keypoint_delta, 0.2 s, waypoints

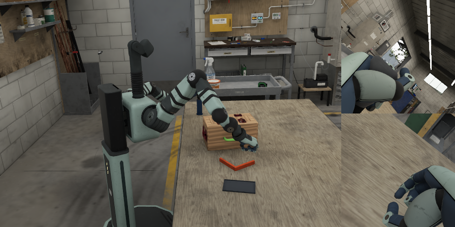R 338 750 1469, 2 96 29, 100 0 -7, 2, tips 15 29 90, 15 51 92, 5 37 62, -8 34 56. L 216 676 2369, 86 -30 -42, -37 22 -90, 0, tips 33 -50 89, 17 -31 66, 5 -28 63, -8 -26 57. Base. Camera 892, -2 34 94, 100 5 0

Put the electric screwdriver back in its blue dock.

R500500500505501499496501500t500500500i500499499m500500499r500500500 L500498499489509470513495530t486548517i502458541m499464540r498474541 B500500500
